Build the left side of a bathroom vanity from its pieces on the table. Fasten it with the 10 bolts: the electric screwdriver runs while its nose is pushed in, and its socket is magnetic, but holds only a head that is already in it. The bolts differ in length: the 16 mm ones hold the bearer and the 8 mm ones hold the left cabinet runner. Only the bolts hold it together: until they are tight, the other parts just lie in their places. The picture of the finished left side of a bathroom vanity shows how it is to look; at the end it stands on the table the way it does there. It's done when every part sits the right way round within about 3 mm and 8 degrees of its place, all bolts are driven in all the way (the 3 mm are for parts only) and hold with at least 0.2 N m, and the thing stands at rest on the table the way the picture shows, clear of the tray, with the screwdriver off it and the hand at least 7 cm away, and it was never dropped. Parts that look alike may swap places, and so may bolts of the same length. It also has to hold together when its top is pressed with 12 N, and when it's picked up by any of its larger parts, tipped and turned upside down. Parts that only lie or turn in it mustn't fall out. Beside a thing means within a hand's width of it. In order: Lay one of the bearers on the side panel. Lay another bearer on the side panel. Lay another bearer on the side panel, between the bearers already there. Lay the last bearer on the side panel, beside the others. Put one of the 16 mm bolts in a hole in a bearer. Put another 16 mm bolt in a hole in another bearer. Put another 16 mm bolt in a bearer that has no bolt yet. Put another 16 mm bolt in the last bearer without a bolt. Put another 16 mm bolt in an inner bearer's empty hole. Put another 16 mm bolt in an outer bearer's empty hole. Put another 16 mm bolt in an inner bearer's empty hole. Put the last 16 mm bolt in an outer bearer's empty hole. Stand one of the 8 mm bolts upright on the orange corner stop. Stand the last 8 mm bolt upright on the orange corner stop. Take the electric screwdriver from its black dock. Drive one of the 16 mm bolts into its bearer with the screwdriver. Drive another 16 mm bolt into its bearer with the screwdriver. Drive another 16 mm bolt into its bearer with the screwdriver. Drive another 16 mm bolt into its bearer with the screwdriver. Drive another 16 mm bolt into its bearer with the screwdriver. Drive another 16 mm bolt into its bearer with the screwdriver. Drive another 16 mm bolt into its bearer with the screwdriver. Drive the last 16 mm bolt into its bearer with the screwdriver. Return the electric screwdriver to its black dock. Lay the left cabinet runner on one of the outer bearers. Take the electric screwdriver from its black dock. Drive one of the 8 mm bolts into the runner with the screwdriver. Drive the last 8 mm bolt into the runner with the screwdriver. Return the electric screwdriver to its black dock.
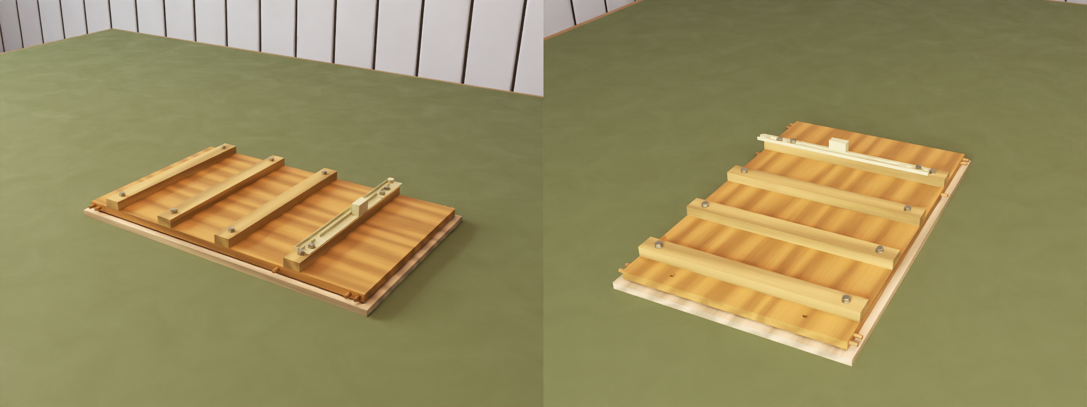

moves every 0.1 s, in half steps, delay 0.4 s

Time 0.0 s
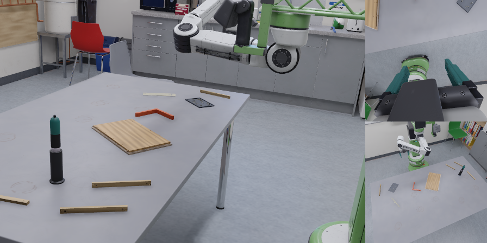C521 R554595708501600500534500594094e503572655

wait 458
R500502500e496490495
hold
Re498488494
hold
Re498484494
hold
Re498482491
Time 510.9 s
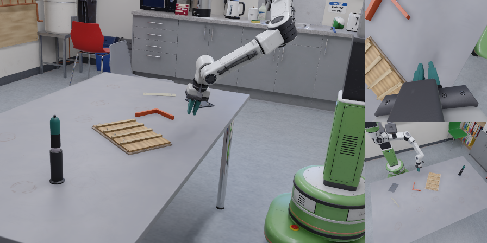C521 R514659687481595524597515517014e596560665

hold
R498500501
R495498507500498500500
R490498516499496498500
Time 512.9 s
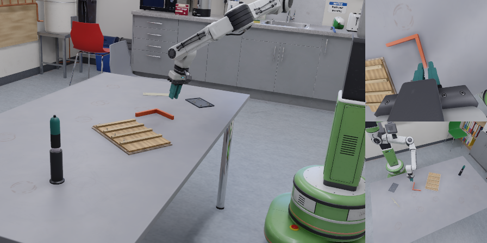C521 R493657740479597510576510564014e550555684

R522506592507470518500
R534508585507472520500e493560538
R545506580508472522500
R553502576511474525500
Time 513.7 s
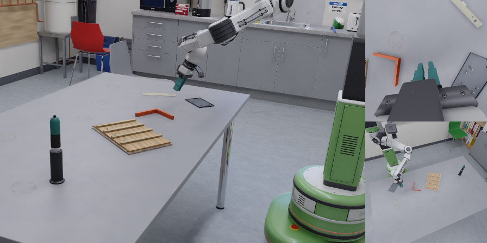C521 R500658779456590505540515591014e542576702

R570508569515482527500
R566512564515482527500
R557524556515486524500
R545538548513490521500e532552555
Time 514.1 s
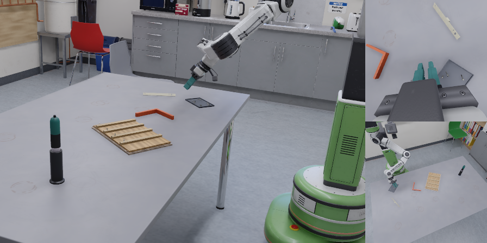C521 R514658794439579505523511597014e548593711

R529548536509492513500
R515548524505496509500
R506540510
R503532503
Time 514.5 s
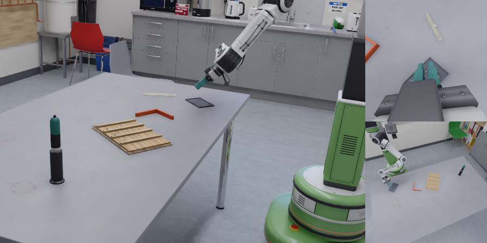C521 R527663807425566506510502599014e557607723

R502520499
R502510499
R502504499
hold
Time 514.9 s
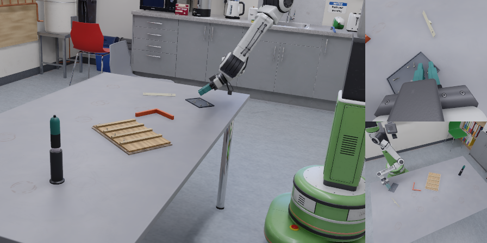C521 R530672811421562505507500600014e560612728

hold
hold
hold
hold
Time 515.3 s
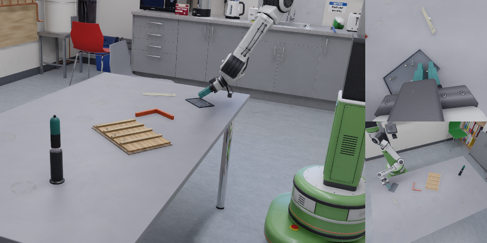C521 R530674811422562506507500600014e560612728

hold
hold
hold
hold
hold
R500500500
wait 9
R499500498
R496504498
R496508498
R497510500
R499508498
R500506497
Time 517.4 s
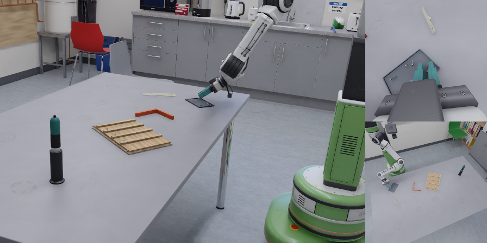C521 R530675811422562506507500600014e560612728

R500504497
R500504500
R501504502
hold
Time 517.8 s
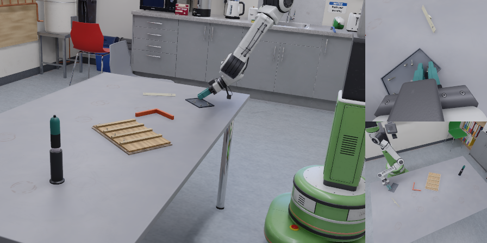C521 R530677810422562506507500600014e561612728

R501502502
R500500500
hold
hold
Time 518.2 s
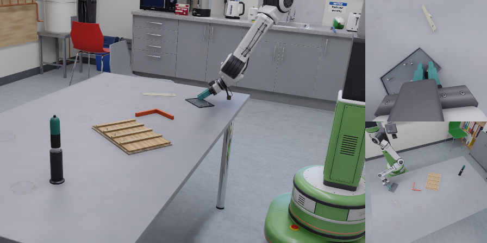C521 R530677810422562506507500600014e561612729

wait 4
R500500500500500500497
R501500502500500500508
hold
hold
R500500500500500500497
R500500500502500499497
hold
hold
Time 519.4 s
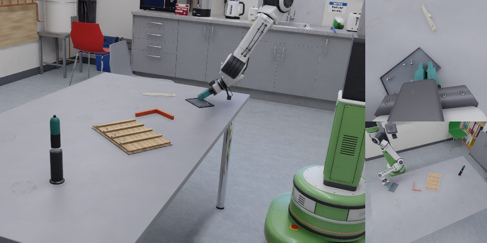C521 R530677811422562506507500600011e561612729

R500500500500500500497
hold
hold
hold
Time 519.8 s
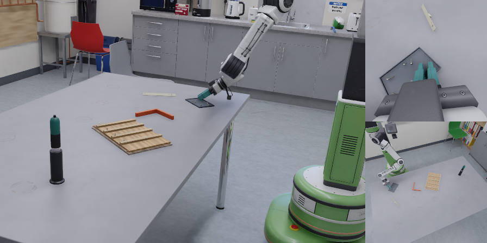C521 R530677811422562506507499600007e561612728

hold
hold
hold
hold
hold
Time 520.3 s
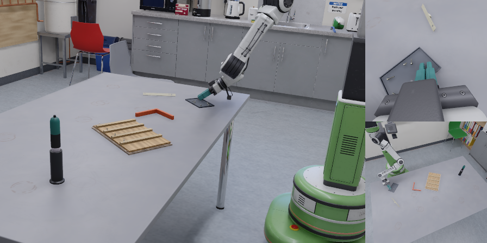C521 R530677811422562506507499600006e561612728

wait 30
R500498500
R500492500
R500484500
R500474500
R500460497500498500500
R495446488504496499500
R489440475511492498500
R481450453522484494500
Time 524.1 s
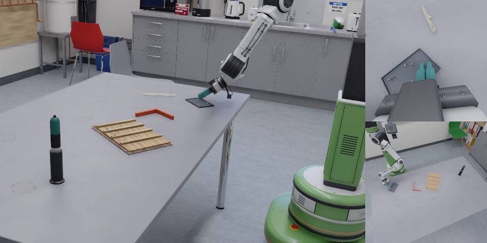C521 R530674811422562506507499600006e560612728

R473466436530478492500
R468480427535474491500
R468486424536472490500
R467490420536472490500
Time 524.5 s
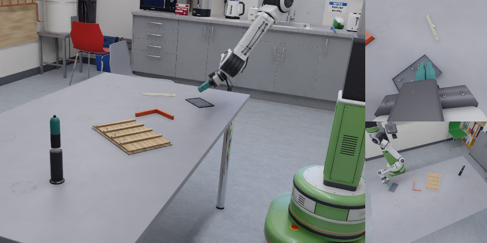C521 R528663805423564506500490600006e559608720

R465490417536472490500e540458421
R462490417535472488500
R462490419535470488500
R462492419535470488500
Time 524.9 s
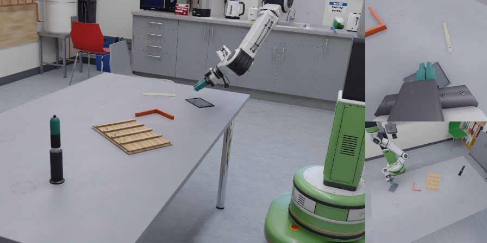C521 R521659789426567509479466592006e566601702

R464494420535472488500
R465494417534470487500e543462452
R468494417534470487500
R472496419534470487500e537466463
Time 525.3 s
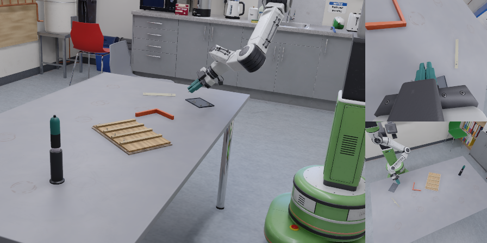C521 R512657769431571511455445570006e576593687

R473498420532468488500
R470498423532468488500e523468475
R468498424532468485500
R467498420532468485500
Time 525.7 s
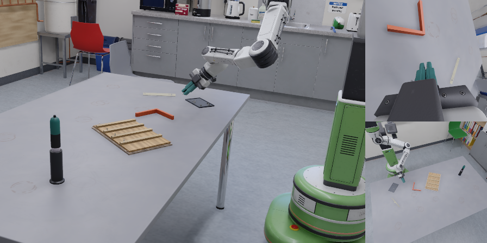C521 R506656754435574514438437546006e585585678

R468498417531466487500e504462480
R469496418531466487500
R471498424531466484500
R468502424531466484500
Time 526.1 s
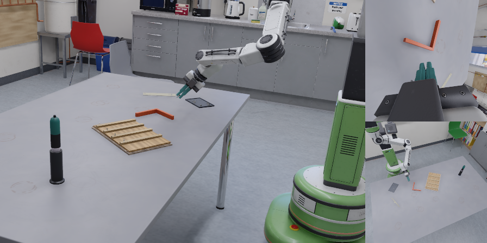C521 R499656737439578517424437514006e589578673

R467502423529466485500e479466491
R467502423527464485500
R467500423528464484500
R470504423528464484500
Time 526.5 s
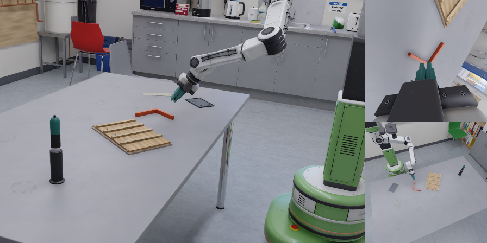C521 R492656720444580520418447479006e587570670

R473506423528464484500
R471508427527464485500e492530515
R468508427527464485500
R467506428525464483500
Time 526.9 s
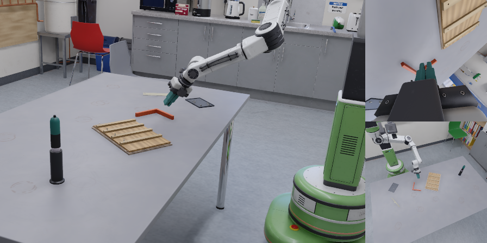C521 R485656703448583522422464449006e585569670

R470508428524464482500
R472516431520466483500
R477530440517470486500
R482540458512478490500
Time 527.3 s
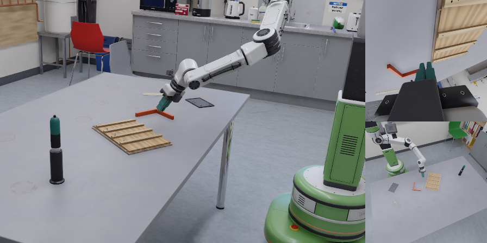C521 R478658687452584525436486424006e582575674

R486544475508486493500
R492540488503492497500
R496530495
R500520500
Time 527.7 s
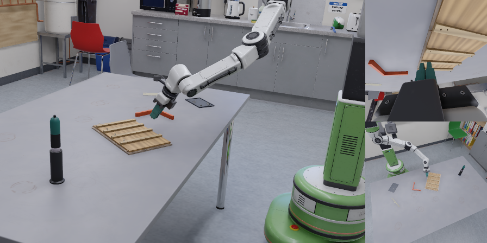C521 R473664675456586527453504412006e571580681

R500508500
R500502500
R500500500
hold
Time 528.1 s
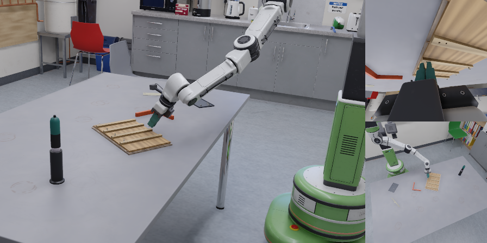C521 R472671673456586527456506410006e566585687

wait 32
R500502500503500497500
R500504500507500496500
R500504500507500496500
R500502500504500499500
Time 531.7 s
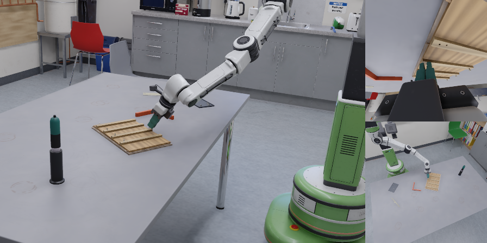C521 R472671673456586527456506410006e566585687

R500500500
R500502500
hold
hold
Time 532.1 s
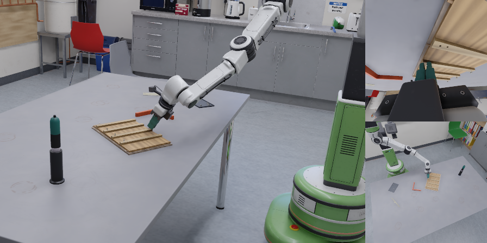C521 R472672673458586530456510411006e562586690

hold
R499500498
hold
hold
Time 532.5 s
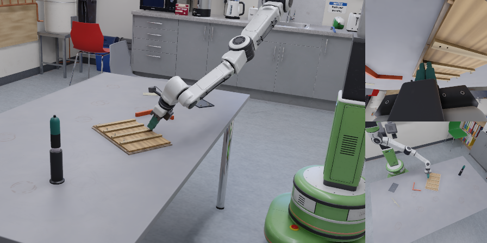C521 R472672673458585531456510411006e562586691

R500500500
R500502500
R500502500
R500502500
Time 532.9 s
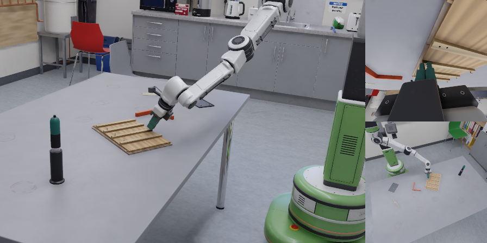C521 R471672673458585530456510411006e561586691

hold
R500500500
hold
hold
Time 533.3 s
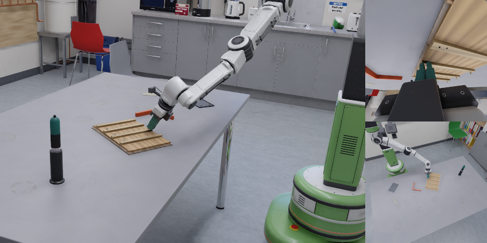C521 R471673673458585531456510411006e561586692

hold
hold
hold
hold
